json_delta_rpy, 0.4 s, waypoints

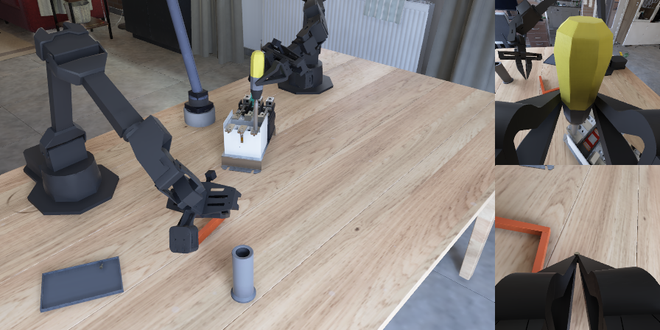R 478 -340 74, 2 62 -79, 90 33 28, 2. L 317 -75 246, -22 -86 -45, -97 25 0, 30. Camera 1019 -832 664, -59 60 -54, 72 69 -1

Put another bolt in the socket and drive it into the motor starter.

{"right": {"position": {"x": -15.4, "y": 146.1, "z": 29.4}, "rotation": {"roll": 18.3, "pitch": 7.7, "yaw": 2.8}, "grip": 0.00}, "left": {"grip": 0.29}}
